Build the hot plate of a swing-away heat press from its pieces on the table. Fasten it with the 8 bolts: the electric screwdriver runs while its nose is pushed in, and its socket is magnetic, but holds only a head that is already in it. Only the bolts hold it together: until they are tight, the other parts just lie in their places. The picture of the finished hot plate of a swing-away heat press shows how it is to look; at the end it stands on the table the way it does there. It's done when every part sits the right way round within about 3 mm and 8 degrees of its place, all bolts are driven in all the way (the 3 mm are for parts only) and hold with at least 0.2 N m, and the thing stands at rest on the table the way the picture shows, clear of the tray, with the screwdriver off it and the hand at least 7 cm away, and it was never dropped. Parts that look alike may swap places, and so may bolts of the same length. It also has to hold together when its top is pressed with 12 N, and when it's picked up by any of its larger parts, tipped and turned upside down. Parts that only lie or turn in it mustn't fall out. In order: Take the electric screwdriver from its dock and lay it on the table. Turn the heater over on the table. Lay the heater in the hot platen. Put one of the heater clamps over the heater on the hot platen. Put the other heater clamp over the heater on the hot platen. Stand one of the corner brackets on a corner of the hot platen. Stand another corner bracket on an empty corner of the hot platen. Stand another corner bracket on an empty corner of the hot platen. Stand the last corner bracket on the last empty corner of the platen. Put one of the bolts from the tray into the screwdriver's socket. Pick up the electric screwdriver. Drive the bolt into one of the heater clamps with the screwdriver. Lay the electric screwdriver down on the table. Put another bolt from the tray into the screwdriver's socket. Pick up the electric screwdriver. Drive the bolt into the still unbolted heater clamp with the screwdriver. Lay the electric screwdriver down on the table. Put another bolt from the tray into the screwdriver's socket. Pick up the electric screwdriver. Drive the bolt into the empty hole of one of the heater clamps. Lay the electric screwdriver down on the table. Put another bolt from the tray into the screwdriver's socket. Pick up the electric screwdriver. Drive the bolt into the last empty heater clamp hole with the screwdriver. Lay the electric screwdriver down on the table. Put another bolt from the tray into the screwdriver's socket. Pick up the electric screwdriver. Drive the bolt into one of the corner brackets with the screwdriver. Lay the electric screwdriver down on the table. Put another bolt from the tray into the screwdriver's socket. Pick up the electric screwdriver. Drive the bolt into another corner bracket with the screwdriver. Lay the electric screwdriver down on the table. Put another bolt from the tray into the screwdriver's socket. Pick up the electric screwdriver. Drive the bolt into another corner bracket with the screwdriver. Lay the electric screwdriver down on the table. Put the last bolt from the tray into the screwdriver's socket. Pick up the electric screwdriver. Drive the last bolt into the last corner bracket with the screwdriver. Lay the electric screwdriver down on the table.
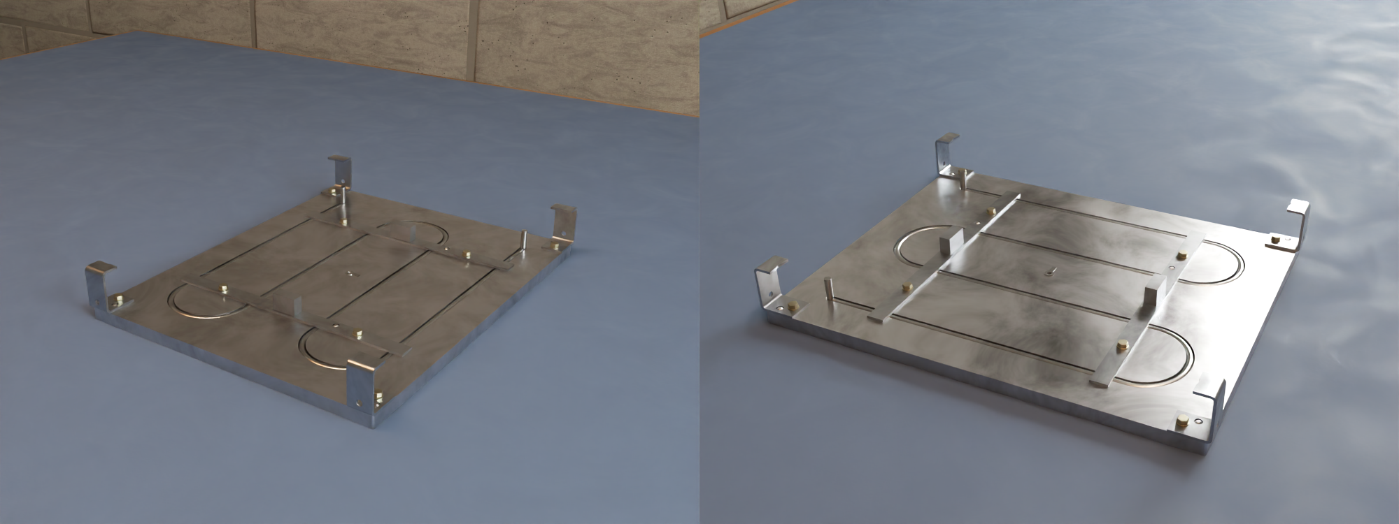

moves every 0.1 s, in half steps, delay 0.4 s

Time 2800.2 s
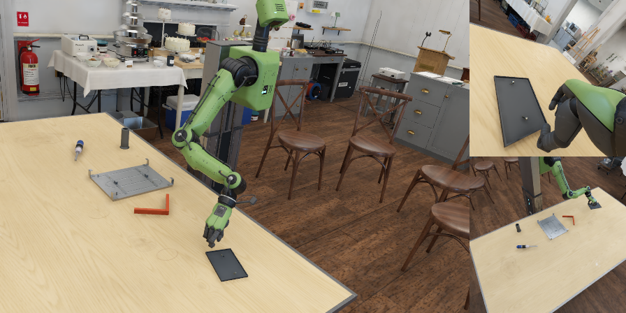C524 R516715545492599493459490409015t517525607i517567608m506543574r490540566e478657623

Rt501506496i502488494m500500498r500500497
Rt502513493i504483490m501500497
Rt502516492i503486491m501500497r500500497
Rt499496503i498510505m500500502r500500503
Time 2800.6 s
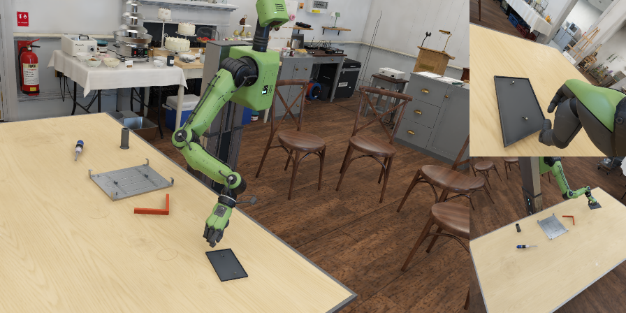C524 R516715545492599493460490409005t517532607i518561608m506543574r490540566e477657623

Rt499496503i498510505m500500502r500500503
Rt499495503m500500502
Rt500498502m500501502
hold
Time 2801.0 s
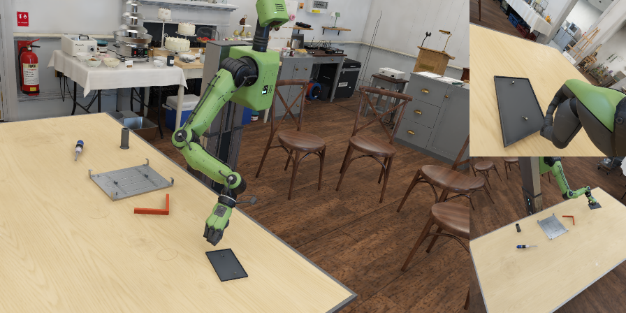C524 R516715545492599493460490409000t518539602i520550603m507543571r490540563e477657623

hold
hold
hold
hold
hold
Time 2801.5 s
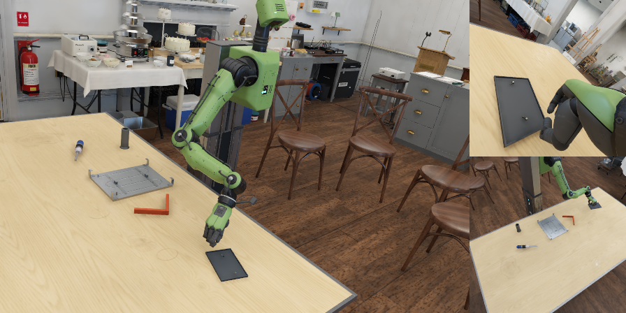C524 R516715545492599493460490409003t518534606i518560608m507544574r490540566e477657623

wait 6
R500488502500504502500
R501470504501510504500
R504454503501512506500
R504446503501512508500
R502458502501510506500
hold
R500496500
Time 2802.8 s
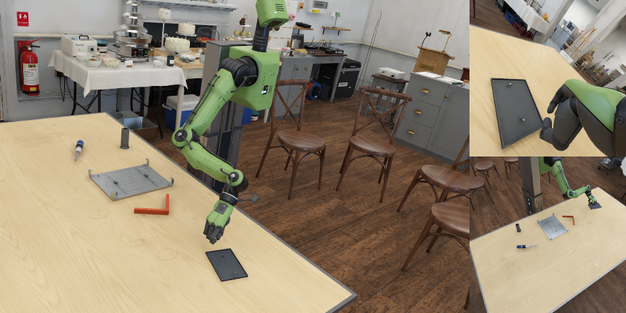C524 R516711546490599494456490411003t518534607i518560608m507544575r490540566e478656622

hold
hold
hold
R500502500
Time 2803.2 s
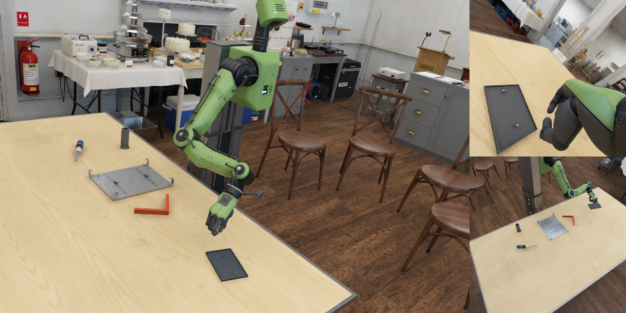C524 R517704546486599495451488413003t518534607i518560608m507544575r490540566e479655619

R500514500e500516500
R500532500e500534500
R500544502e500548500
R502544500e500548500
R502532500e500536498
R502514500
hold
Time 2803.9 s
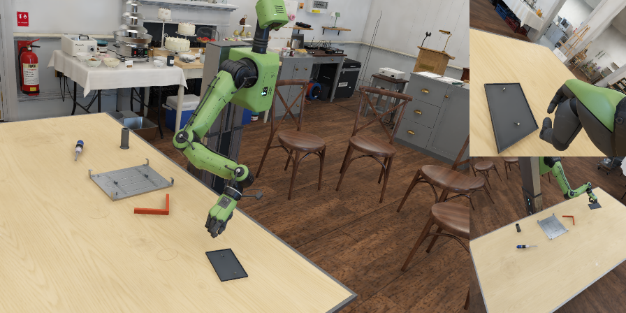C524 R516708546486599495451488413003t518534607i518560608m507544575r490540566e479658619

hold
hold
hold
hold
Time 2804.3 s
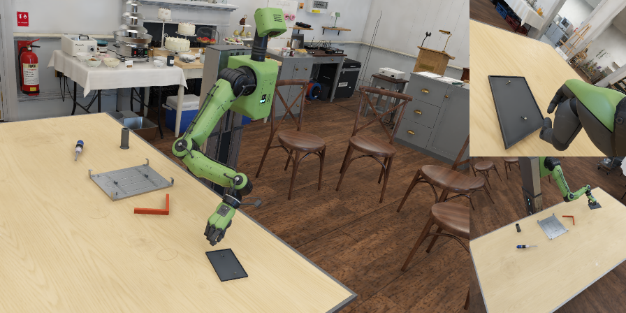C524 R517714546486599495451488413003t518534607i518560608m507544575r490540566e479665619

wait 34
R500502500
R502508498500502498500
R507516497499504494500
R513524494499504492500
R517528493500504490500
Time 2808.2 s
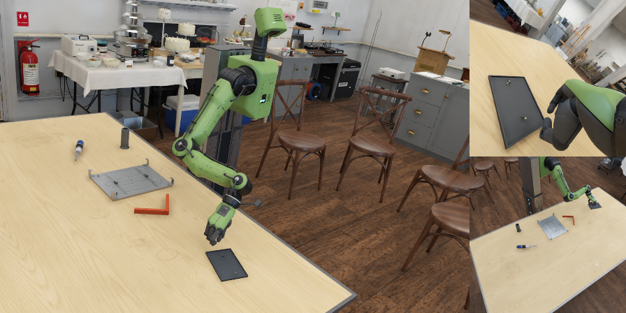C524 R517714546486599495451488413003t518534607i518560608m507544575r490540566e479665619

R517526495500504490500
R515522496499502492500
R511518498499502494500
R506512499499502496500
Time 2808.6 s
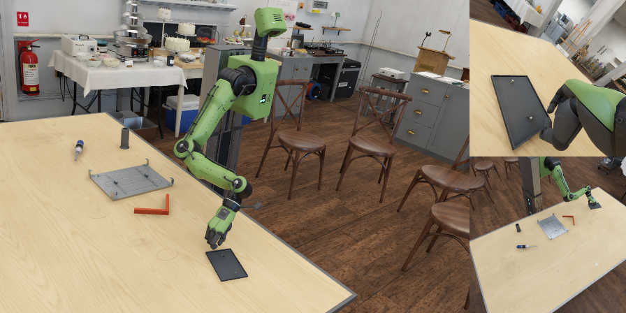C524 R518718545490599495449491414003t518534607i518560608m507544575r490540566e481666620

R504508501
R502502500500500500500
hold
hold
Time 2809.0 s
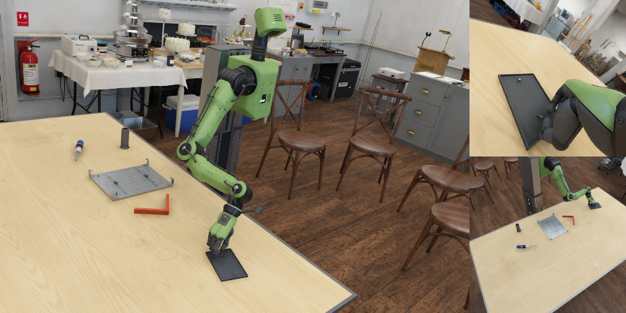C524 R521723544496600495447494416003t518534607i518560608m507544575r490540566e484668621

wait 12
R502502498
R505502495
R505504493500498500500
R505506493500496498500
R505510495
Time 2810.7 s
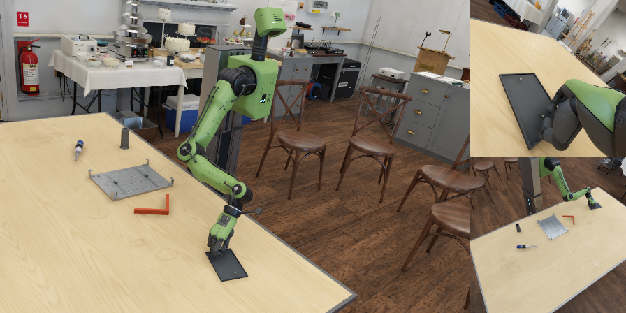C524 R522723544497600495447494416003t518534607i518560608m507544575r490540566e484669621

R507508495500498498500
R505506497
hold
hold
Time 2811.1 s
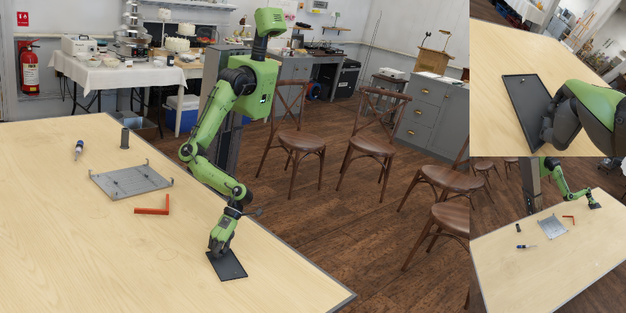C524 R523724543498600496448495415003t518534607i518560608m507544575r490540566e486669620

hold
hold
hold
hold
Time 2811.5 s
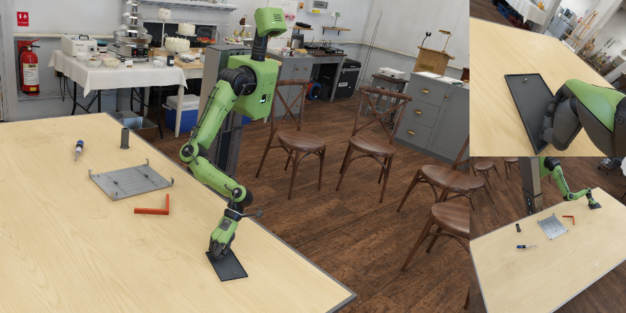C524 R523726542498600496449496414003t518534606i518560608m507544575r490540566e487670620

R500502502498498500500
R500504502
R500504502500498500500
hold
R500504500
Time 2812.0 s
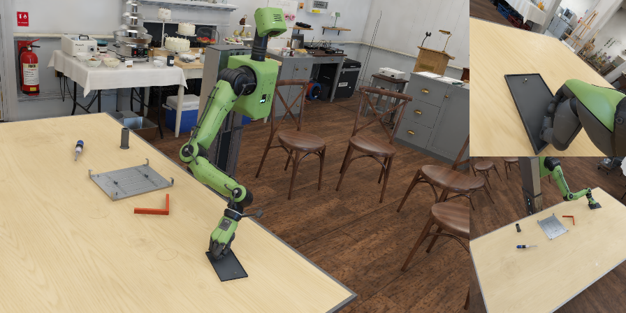C524 R523726542498600496449496414003t518534606i518560608m507544575r490540566e487670620

Rt499498501
hold
Rt500500501i500499500
Rt500504501i500495501
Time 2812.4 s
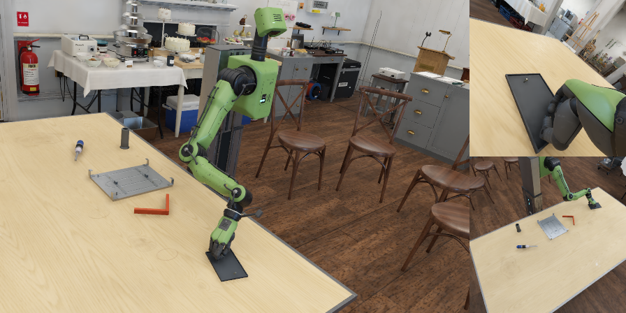C524 R524726542499600495450495414003t518535606i518560608m507544575r490540566e486670621

hold
Ri500495500
Ri501495500
Rt500501500
Rt500497500i500499500
Rt500501499i500498499m500500498r500500499
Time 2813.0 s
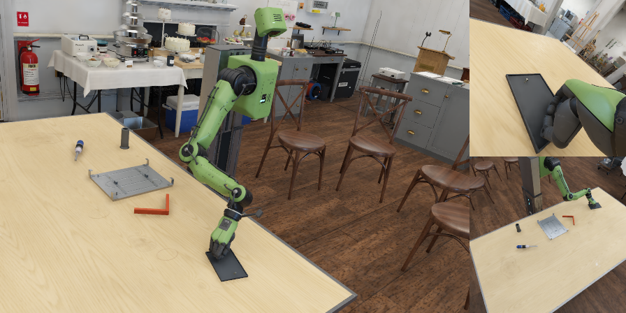C524 R524726542499600495450495414000t517538606i519556608m507544575r490540566e486670621

Rt500503498i500496498m500500497r500500497
Rm500500497
Rm500500497r500500497
Rt501503499m500500497r500500497
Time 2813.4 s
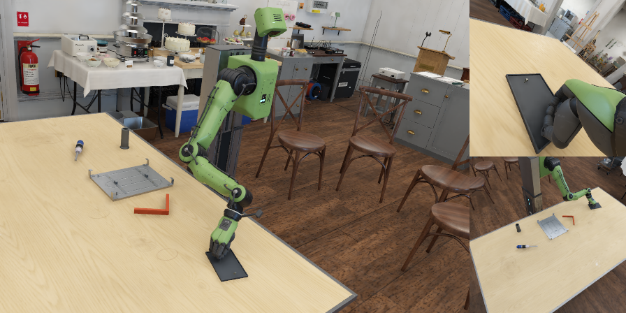C524 R524726542499600495450495414000t517538606i519552607m507544575r490540566e486670621

R500500502m500500497
R500494500m500500497r500501497
R500488500498500502500m500500497
R502484500m500500497r500501498
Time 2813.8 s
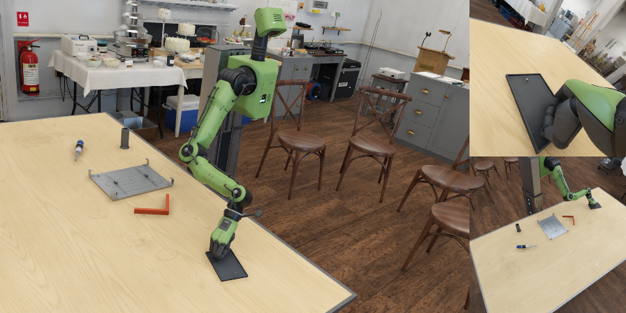C524 R524726542499600495450495414000t517538605i519551607m507544571r490540562e486670621

R502486502m500500497r500501498
R502488502
R500494502500502502500r500501499
hold
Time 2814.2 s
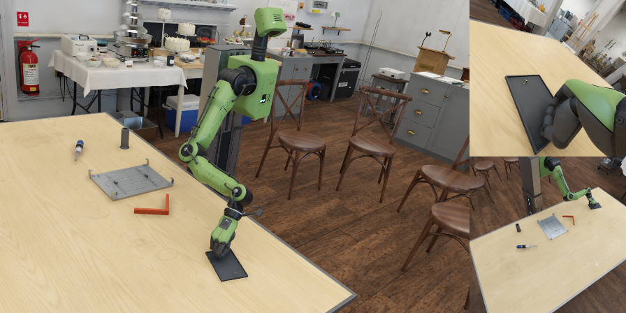C524 R524724542498600495450495414000t518538606i519551607m507544567r490541559e486669620

hold
hold
hold
hold
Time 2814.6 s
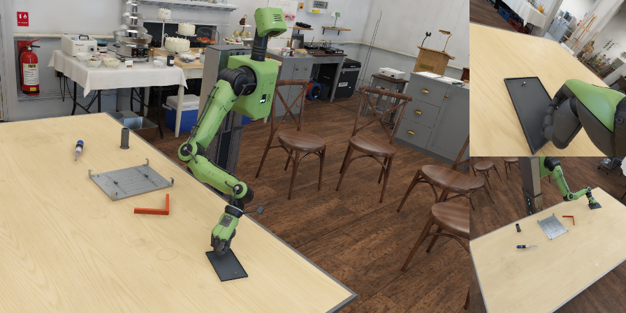C524 R524722543498600494449494414000t518538606i519551607m507544564r490542557e485669620

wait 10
Rt500503499
hold
Ri501497498
hold
hold
Rt500502499
hold
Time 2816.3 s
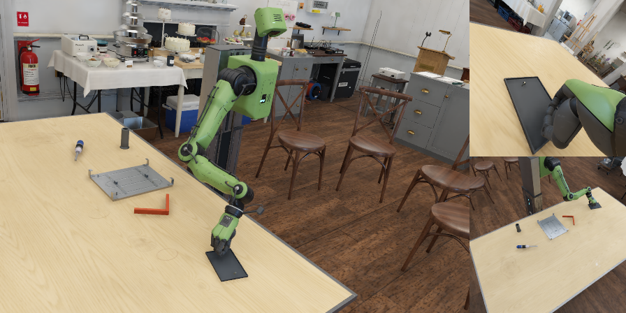C524 R524722543498600495449494414000t518539606i519551607m507544564r490542557e485669620

hold
Rt500503499i500496498
hold
hold
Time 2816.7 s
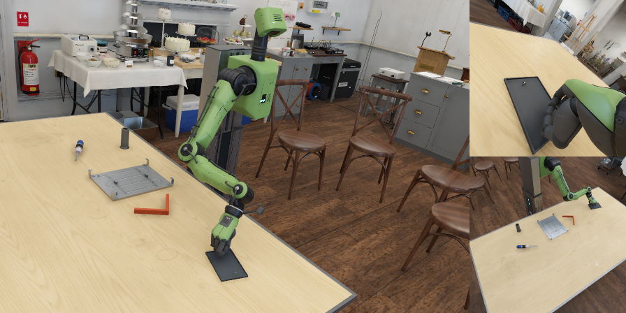C524 R524722543498600495449494414000t518539606i520551607m507544564r490542557e485669620

hold
hold
hold
hold
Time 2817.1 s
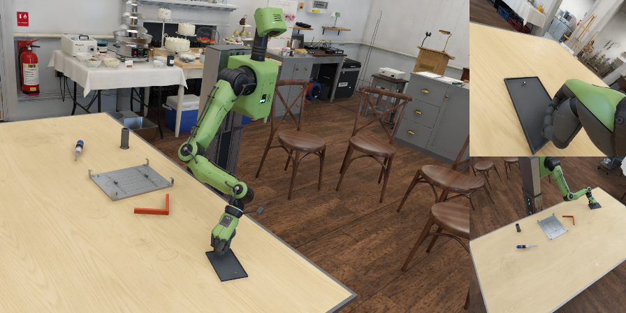C524 R524722543498600495449494414000t517539606i519551608m507544564r490542557e485669620

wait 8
R502492500
R504474501498500502500
R501456494495502503500
R488444474497510508500
R474444451500518512500
R456458440504522515500
R445480444506522513500
R448502459507516509500
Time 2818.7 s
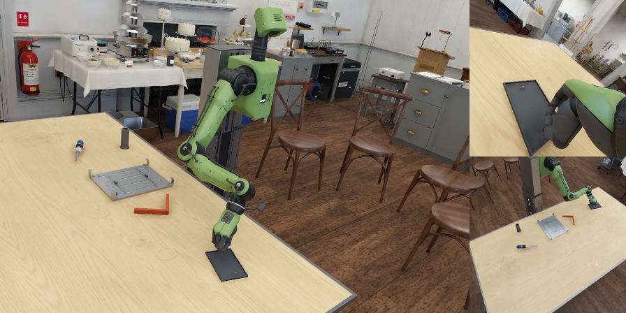C524 R524718542497600493449492414000t517539606i519551608m507544564r490542557e485668619

R462512475505510505500
R479508490i501496497
hold
hold
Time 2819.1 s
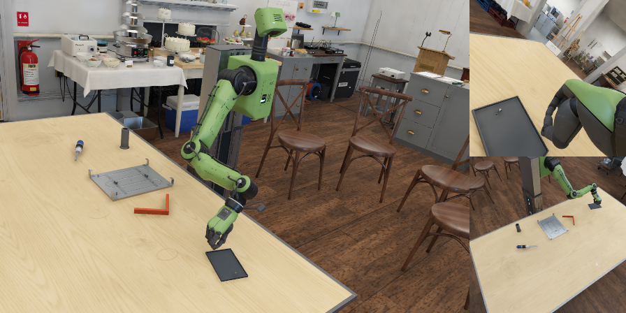C524 R516709532487599496438489422000t517539606i519551608m507544564r490542557e489663611

hold
hold
R500500500
R498500500500500502500 B497500497
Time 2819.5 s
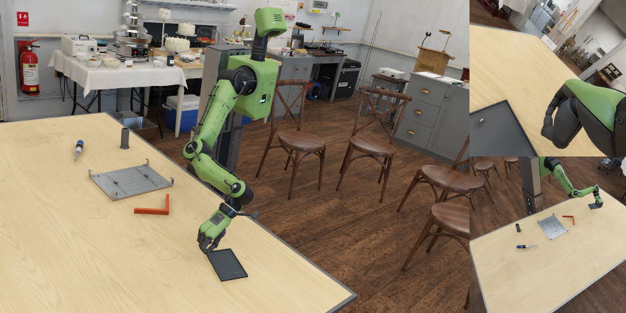C524 R511711528485599499435490425000t517539606i519551608m507544564r490542557e491662609

R492500501500502502500 B489500491
R480502501500504502500 B480500485
R471502503498506502500 B470500482
R475500504498504502500 B462500478
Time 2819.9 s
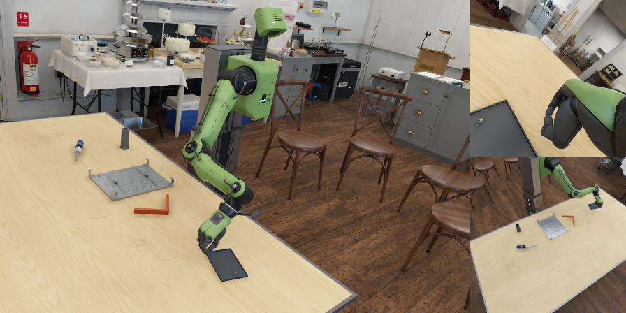C524 R510711529485599499435490425000t517539606i519551608m507544564r490542557e491662609

R477502504499504504500 B454501471
R471502503499506504500 B447501464
R465504504497508504500 B441501459
R467502504497506504500 B436501454
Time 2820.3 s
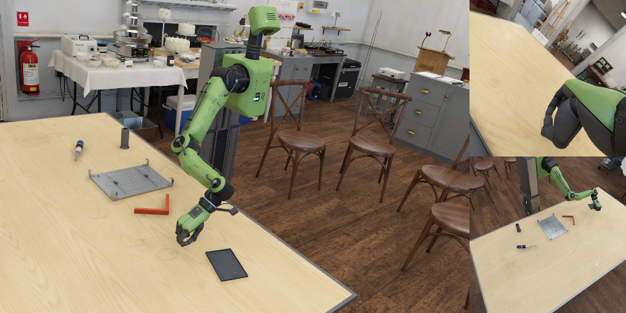C524 R488712537483599500429488431000t517539606i519551608m507544564r490542557e479661616

R470502507499506504500 B432502448
R474502508499506504500 B429502445
R476502508499506504500 B428503443
R485500506 B427503442
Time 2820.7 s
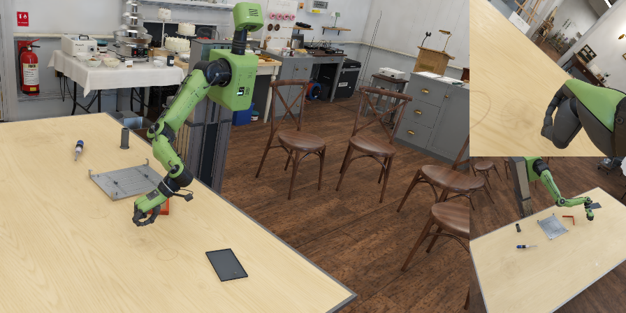C524 R446713560481598502419485443000t517539606i519551608m507544564r490542557e451660638

R491500505500502502500 B428503442
R502498502 B431503446
R506498499 B435503447
R513496496500498500500 B439502451
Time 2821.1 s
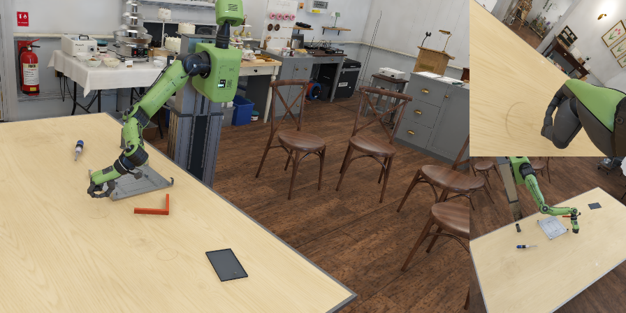C524 R397713598479598506410483461000t517539606i519551608m507544564r490542557e419659673

R515496493500496500500 B445502456
R520496489500496498500 B452502461
R523496486500496498500 B460501467
R527496482501494496500 B468501475
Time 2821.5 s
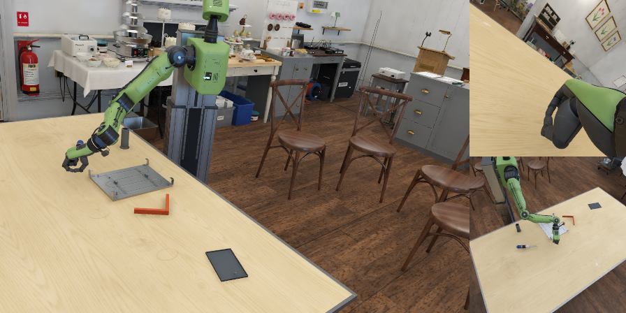C524 R362713641480598509405483475000t517539606i519551608m507544564r490542557e394659712

R532496479501492496500 B477500481
R530496479499492496500 B486500488
R531496475499492496500
R528496476499494496500
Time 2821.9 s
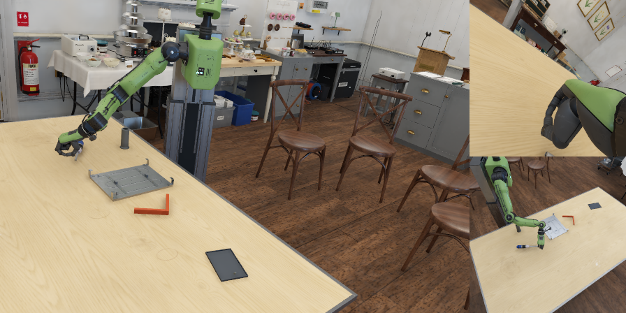C524 R346712670483598510403485482000t517539606i519551608m507544564r490542557e381660741

R521498483500494498500
R512498492
R504498499500498500500
hold
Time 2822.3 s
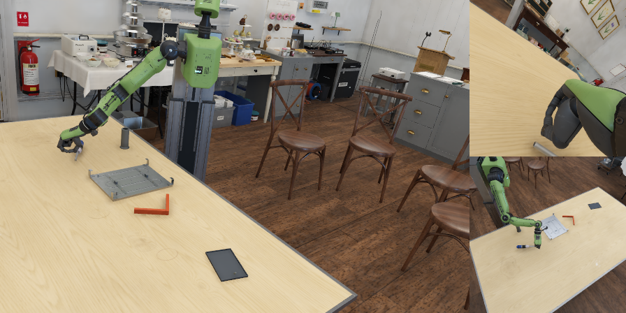C524 R347711674486599509403488479000t517539606i519551608m507544564r490542557e380661749

R502500498500500500500
R503500496
hold
hold
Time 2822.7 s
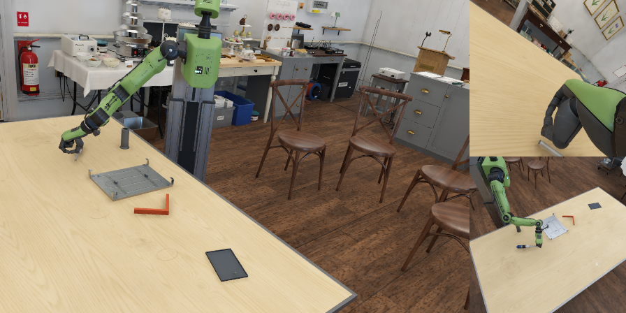C524 R349711672487599509403489477000t517539606i519551608m507544564r490542557e381661748

hold
hold
hold
hold
hold
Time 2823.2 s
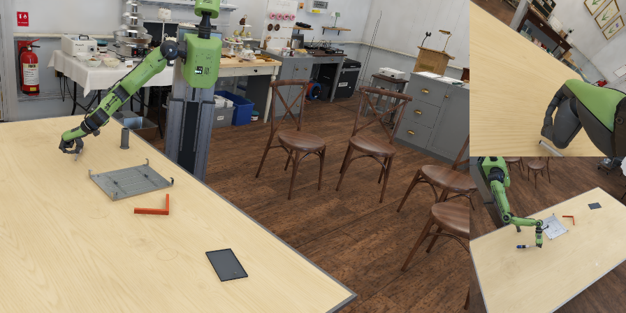C524 R349711672487599509403490478000t517539606i519551608m507544564r490542557e381662748

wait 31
R504504503500500500500
R506512503500502498500
R511522506501502496500
R515530507501502494500
R515534509501502494500
R513532508501504494500
R511526508
R507522507
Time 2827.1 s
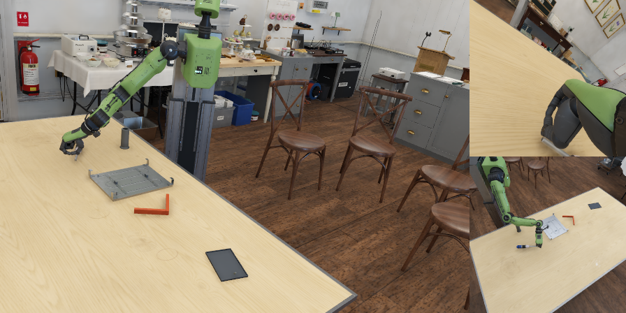C524 R350713673489599509403491478000t517539606i519551608m507544564r490542557e382662748

R503518509500500498500
R501514508
hold
hold
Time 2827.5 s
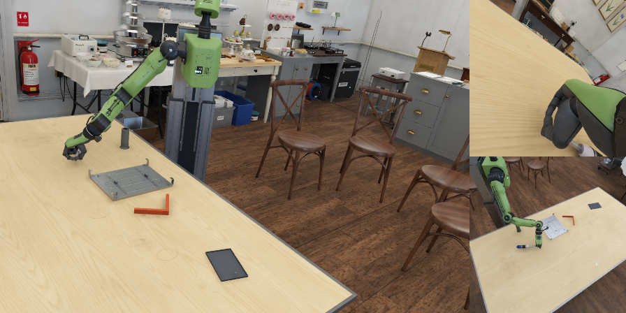C524 R353720674493599510402495480000t517539606i519551608m507544564r490542557e384665749

hold
hold
R500500500
hold
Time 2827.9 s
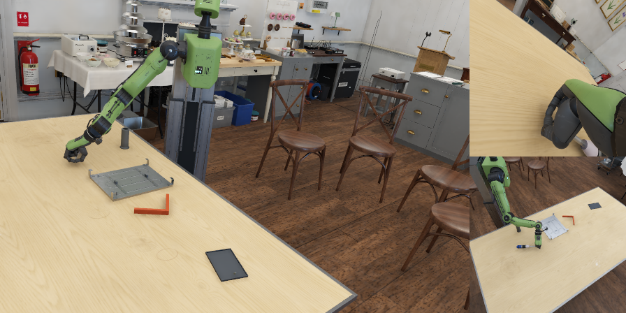C524 R353723676493599510402495480000t517539606i519551608m507544564r490542557e385665750

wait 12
R499498504
R497498508500500502500
R496498510
R499498508500500502500
R499498508
R499498506500500502500
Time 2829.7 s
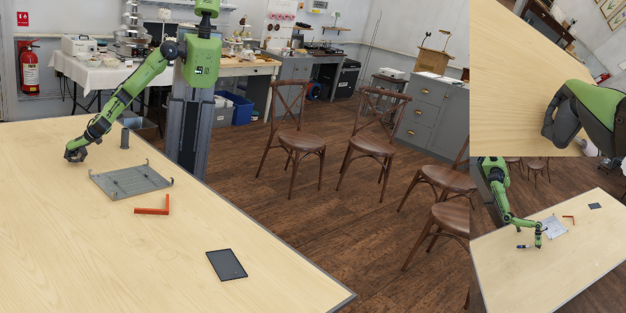C524 R353723676493599510402495480000t517539606i519551608m507544564r490542557e384666750

R497500506
R499502506
hold
R501502504
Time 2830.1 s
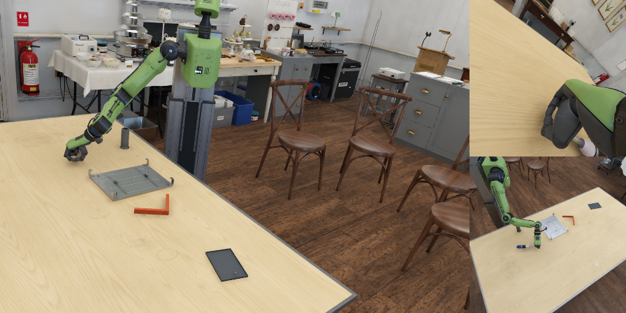C524 R353722678492599510402494480000t518539606i519551608m507544564r490542557e383665752

hold
R499504504
hold
R499504504
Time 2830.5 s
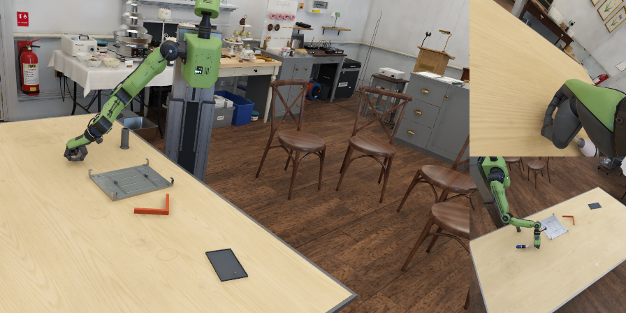C524 R353723678491599509402493480000t518539606i519551608m507544564r490542557e383665753

R502502502498500500500
R502502502494500501500
R500500502486500502500
R497498504479500503500
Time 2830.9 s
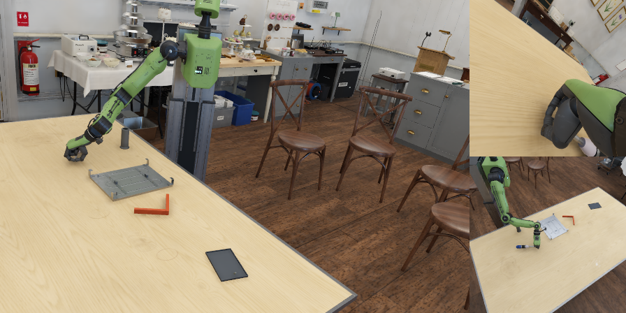C524 R352723679491599510402493480000t518539606i519551608m507544564r490542557e383666753

R497496504477500502500
R495496503477498502500
R494498501482498501500
R490500500490500500500
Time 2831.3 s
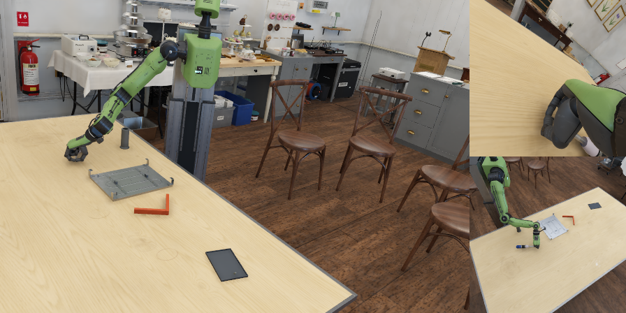C524 R353723679490599503402491481000t518539606i519551607m507544564r490542557e382666755

R490500498
R490500498498500502500
R492500499
R490500498
